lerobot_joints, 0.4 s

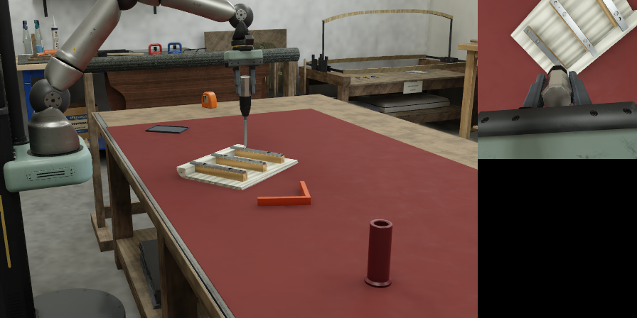R joints -6 34 -28 78 5 69 74, 607 -159 224, -1 -17 -98, -100 6 0, 33. Torso joints 430. Base. Camera -37 -1747 496, 35 90 -28, 93 -37 -2
{"j1.pos": -5.9, "j2.pos": 33.5, "j3.pos": -27.8, "j4.pos": 77.8, "j5.pos": 5.4, "j6.pos": 69.5, "j7.pos": 73.9, "grip.pos": 30, "t1.pos": 429.7, "forward.pos": 0.0, "left.pos": 0.0, "turn_left.pos": 0.0}

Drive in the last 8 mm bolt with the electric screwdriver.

{"j1.pos": -6.1, "j2.pos": 33.4, "j3.pos": -27.8, "j4.pos": 78.1, "j5.pos": 5.4, "j6.pos": 69.4, "j7.pos": 74.1, "grip.pos": 0, "t1.pos": 429.8, "forward.pos": 0.0, "left.pos": 0.0, "turn_left.pos": 0.0}
